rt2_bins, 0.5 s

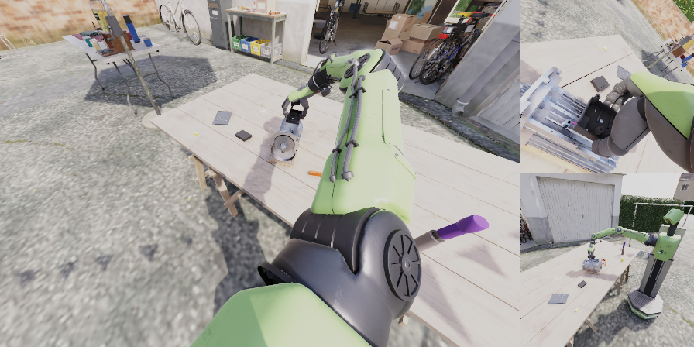R 449 -669 199, 3 -9 -100, 93 37 -1, 53, tips 15 13 124, 24 80 125, 7 80 126, -10 43 57. Base. Head -48 50. Camera 102 -58 618, 43 -48 -77, -74 -67 0

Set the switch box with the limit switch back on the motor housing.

0 122 130 114 130 129 129 154 128 128 128 128 128 128 128 128 128 128 128 128 128 128 128 128 128
